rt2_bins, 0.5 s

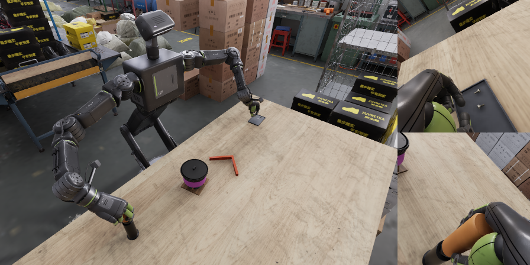R 469 -553 164, -6 11 -99, 87 50 1, 26, tips 15 27 124, 24 71 125, 6 66 125, -10 43 56, -22 42 51. L 417 477 24, 21 0 -98, 7 -100 1, 2, tips 17 -34 106, 18 -59 108, 6 -44 74, -10 -40 66, -21 -39 59. Base. Camera 950 -672 884, -52 57 -64, 74 67 -1

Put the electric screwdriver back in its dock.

0 128 128 128 128 128 128 223 128 128 128 128 128 128 128 128 128 128 128 128 128 128 128 128 128 128 128 128 128 249 128 128 128 128 128 128 128 128 128 128 128 128 128 128 128 128 128 128
